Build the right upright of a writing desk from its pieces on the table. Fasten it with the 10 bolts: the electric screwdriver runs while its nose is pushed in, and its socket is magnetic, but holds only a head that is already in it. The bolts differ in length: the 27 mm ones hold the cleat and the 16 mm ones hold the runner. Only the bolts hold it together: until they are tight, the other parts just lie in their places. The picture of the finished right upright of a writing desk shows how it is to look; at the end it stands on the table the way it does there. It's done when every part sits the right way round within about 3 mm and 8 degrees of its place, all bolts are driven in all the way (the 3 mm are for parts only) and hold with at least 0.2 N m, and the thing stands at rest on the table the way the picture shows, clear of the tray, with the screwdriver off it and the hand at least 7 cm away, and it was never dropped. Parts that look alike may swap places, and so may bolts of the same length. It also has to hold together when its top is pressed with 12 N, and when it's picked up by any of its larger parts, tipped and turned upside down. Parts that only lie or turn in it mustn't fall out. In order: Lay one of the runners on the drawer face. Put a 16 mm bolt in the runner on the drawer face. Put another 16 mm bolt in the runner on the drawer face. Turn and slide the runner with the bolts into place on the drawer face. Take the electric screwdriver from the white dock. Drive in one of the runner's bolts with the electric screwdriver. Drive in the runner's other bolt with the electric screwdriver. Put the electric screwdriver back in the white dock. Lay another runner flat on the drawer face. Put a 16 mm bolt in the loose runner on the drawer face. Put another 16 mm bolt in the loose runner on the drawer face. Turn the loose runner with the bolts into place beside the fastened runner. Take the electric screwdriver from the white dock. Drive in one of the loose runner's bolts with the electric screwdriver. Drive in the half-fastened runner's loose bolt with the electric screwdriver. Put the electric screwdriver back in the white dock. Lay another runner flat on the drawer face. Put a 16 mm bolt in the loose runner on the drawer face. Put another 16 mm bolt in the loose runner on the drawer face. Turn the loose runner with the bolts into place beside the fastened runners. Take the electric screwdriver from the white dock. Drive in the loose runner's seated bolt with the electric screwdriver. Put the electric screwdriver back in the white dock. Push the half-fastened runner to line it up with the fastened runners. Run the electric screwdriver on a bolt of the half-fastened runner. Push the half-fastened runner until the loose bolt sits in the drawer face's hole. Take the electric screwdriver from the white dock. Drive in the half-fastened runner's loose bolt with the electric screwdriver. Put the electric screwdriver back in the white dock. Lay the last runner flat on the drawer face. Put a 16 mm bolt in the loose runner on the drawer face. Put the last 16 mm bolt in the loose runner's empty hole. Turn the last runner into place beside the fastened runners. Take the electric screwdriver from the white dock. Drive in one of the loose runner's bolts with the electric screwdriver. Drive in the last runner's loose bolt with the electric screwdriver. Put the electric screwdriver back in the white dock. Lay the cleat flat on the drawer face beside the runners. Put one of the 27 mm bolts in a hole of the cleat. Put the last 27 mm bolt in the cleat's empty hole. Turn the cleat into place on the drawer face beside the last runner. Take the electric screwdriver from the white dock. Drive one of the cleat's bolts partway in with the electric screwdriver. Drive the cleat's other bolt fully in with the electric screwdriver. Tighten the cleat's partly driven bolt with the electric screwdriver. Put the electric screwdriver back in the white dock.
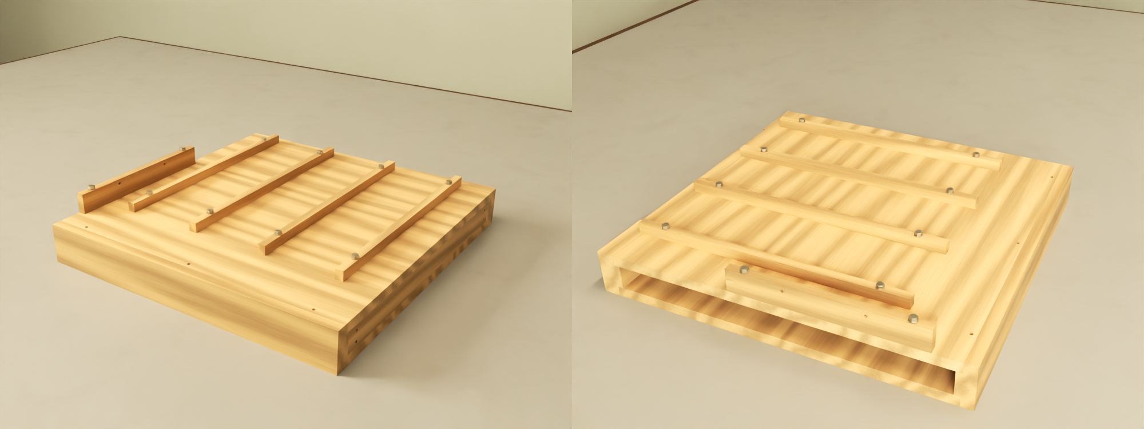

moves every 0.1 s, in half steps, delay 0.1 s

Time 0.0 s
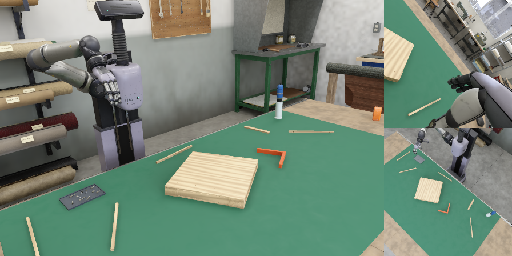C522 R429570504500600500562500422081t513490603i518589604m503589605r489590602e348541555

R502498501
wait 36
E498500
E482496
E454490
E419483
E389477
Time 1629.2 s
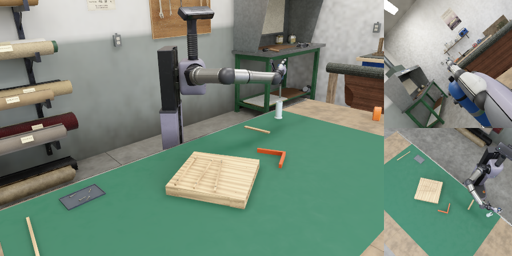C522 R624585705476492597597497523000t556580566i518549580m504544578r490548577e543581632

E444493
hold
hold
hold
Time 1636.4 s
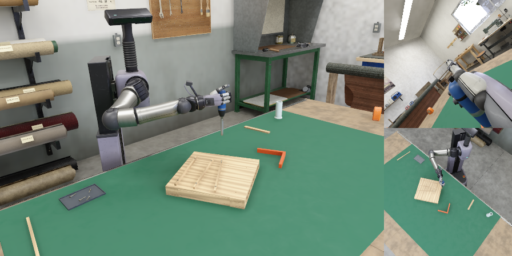C522 R535585567568489572572497431000t556580566i518549580m504543578r490548577e416602543

R482496378503550499500e476532514
R484498379502550501500
R483500376502550501500
R483500376500550500500
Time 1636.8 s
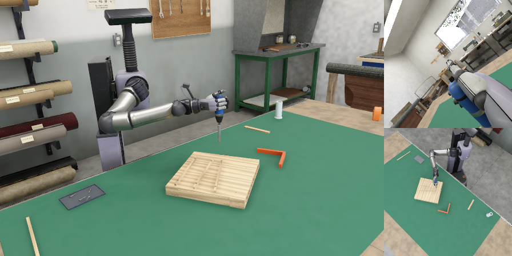C522 R533585546585488551551498414000t556580566i518549580m504543578r490548577e411607546

R483498376500552500500
R484496379500552500500
R484496381502552501500
R484496381502550501500
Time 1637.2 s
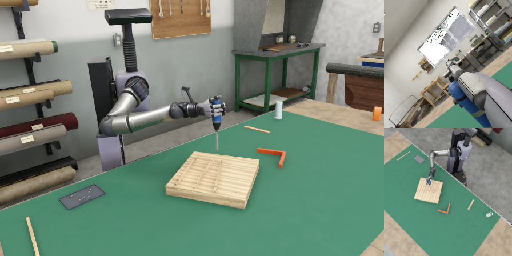C522 R530585525596487525526499403000t556580566i518549580m504543578r490548577e411611547

R487496381502550501500i500498498
R489496377502550501500
R491496378502552501500
R490502383500550500500m500499497
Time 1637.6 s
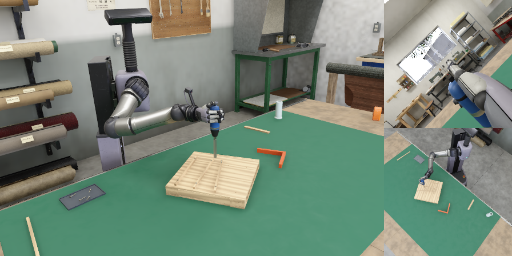C522 R529585505599487499499500400000t556580566i518549580m504543578r490548577e415613546

R492528404500542500500
R493554429500532500500
R494572459500520500500
R499572483
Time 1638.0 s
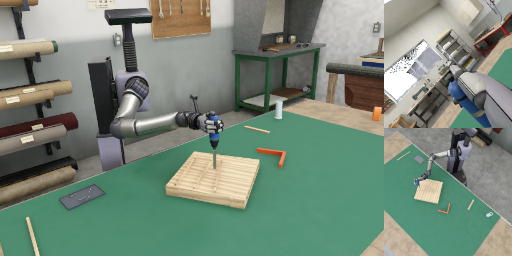C522 R527590488597487477477500403000t556580566i518549580m504543578r490548577e422613545

R500558496
R502542501501502503500r500499499
R501524503e502514504
hold
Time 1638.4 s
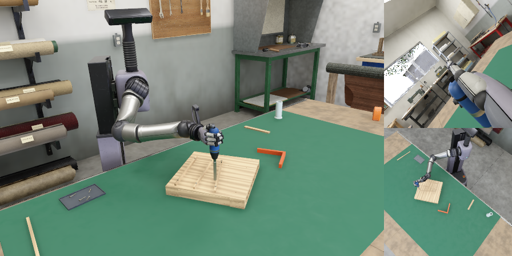C522 R527599487596487474474500403000t556580566i518549580m504543578r490547577e423617547

hold
Rr500499498
hold
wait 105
R500498504500494500500
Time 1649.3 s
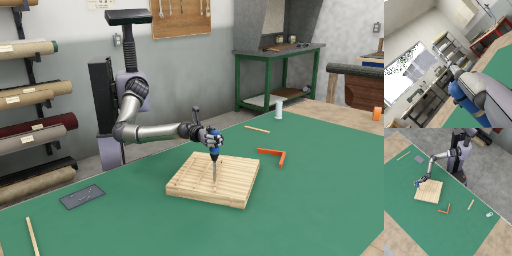C522 R527601487596488474474501403000t556580566i518549580m504543578r490547577e423618547

R499496506500482500500
R495496509500468500500
R494498510497458501500
R495496513498452499500
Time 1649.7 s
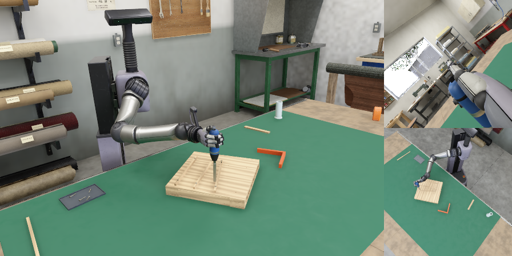C522 R527601488598487484484501401000t556580566i518549580m504543578r490547577e421618547

R495496516498450499500
R497496517498450499500
R497496517497452501500
R497496512497460501500
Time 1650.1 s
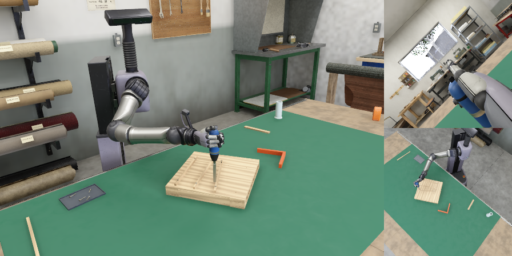C522 R526601491599486511511500401000t556580566i518549580m504543578r490547577e417617547

R498496508497474501500
R499496506498486499500
hold
hold
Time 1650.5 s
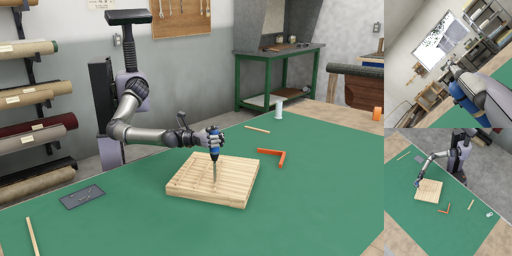C522 R526600492596486525525499403000t556580566i518549580m504543578r490547577e417615546

hold
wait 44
R502500501499500502500
R503508499
R504516498498500503500
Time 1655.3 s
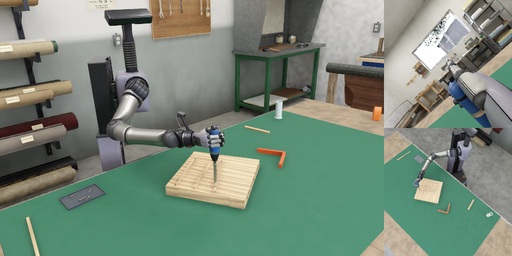C522 R526601492596486525525498403000t556580566i518549580m504543578r490547577e418615546

R504520498
R501516498
R500510500
hold
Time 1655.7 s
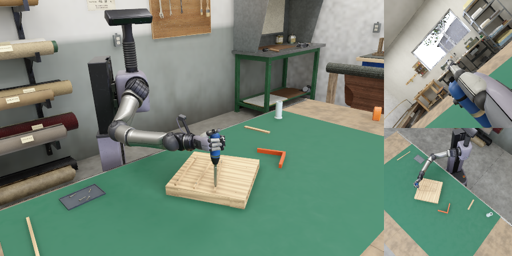C522 R527604491596487525525498403000t556580566i518549580m504543578r490547577e419617547

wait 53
R502496504
hold
hold
hold
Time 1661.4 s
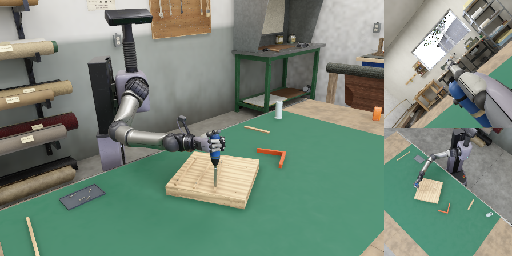C522 R527604491596487525525498403000t556580566i518549580m504543578r490547577e419617547

hold
R500496504
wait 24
R501500503
hold
hold
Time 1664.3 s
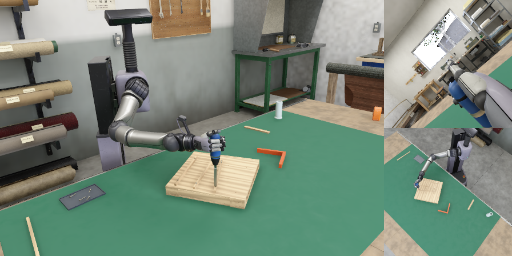C522 R527604491596487525525498403000t556580566i518549580m504543578r490547577e419617547

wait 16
R501498503
R499500502
hold
Rm500499497
hold
hold
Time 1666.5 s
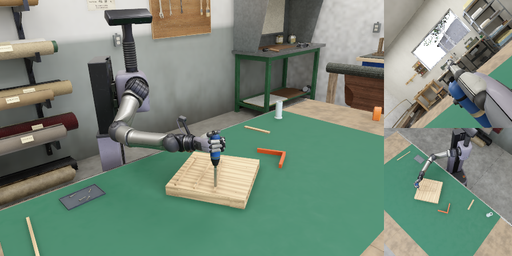C522 R527605491596487525525498403000t556580566i518549580m504543578r490547577e419618547

hold
hold
hold
R501498503
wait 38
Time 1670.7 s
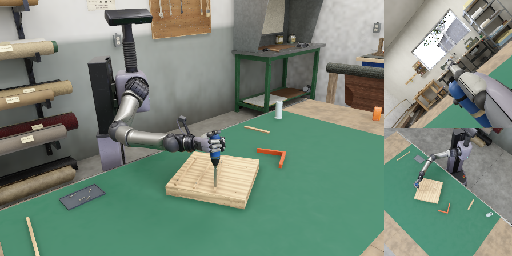C522 R527605491596487525525498403000t556580566i518549580m504543578r490547577e419618547

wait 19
R501500503
hold
hold
hold
hold
hold
hold
hold
hold
hold
hold
R499502502
hold
hold
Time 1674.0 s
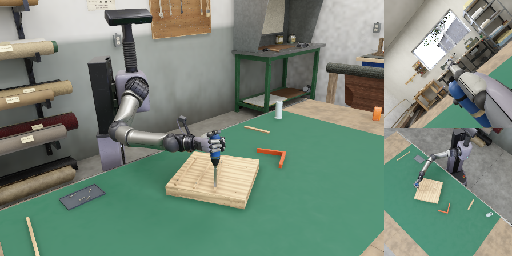C522 R527605491596488525525498403000t556580566i518549580m504543578r490547577e419618547

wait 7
R501500503
hold
hold
hold
hold
hold
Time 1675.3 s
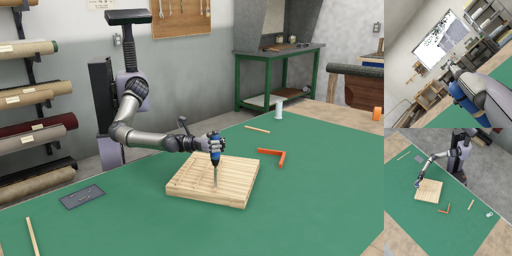C522 R527605492596488525525498403000t556580566i518549580m504542578r490547577e419618547

hold
hold
hold
hold
hold
R502502501
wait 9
R499502502
hold
hold
hold
R502502501
hold
hold
hold
hold
hold
R499502502
R499504502
hold
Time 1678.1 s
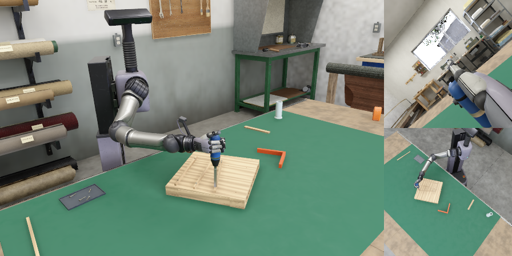C522 R527606492596488526525498403000t556580566i518549580m504542578r490547577e419618547

hold
hold
Ri500498497m500499496r500499498
Rm500499496
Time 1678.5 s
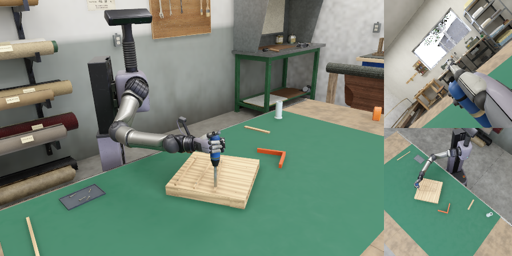C522 R527606492596488526526498404000t556580566i518548580m504541577r490547576e419618547

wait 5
R502500501
hold
hold
hold
